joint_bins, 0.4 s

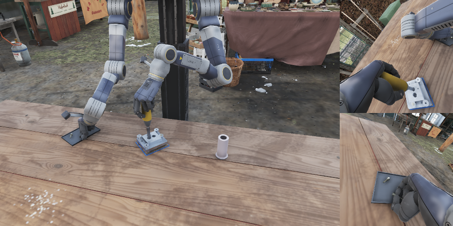R joints -5 36 -7 44 -28 -104 150, 502 -274 -2, 18 -19 -96, -73 -69 0, 0, tips 18 40 104, 19 54 106, 7 45 63, -10 43 56, -22 42 51. L joints 25 35 -58 101 25 -83 12, 484 43 168, -4 2 -100, -87 50 4, 28, tips 15 -24 124, 23 -67 124, 6 -68 122, -10 -43 56, -21 -42 51. Torso joints 621. Base. Camera 1216 359 662, -81 -24 -54, -26 96 -4

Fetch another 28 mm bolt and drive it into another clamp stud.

128 128 128 128 128 128 128 0 128 128 128 128 128 128 128 128 128 128 128 128 128 128 128 128 128 128 128 128 128 128 34 129 124 126 127 130 128 128 129 128 128 128 128 128 128 128 128 128 128 128
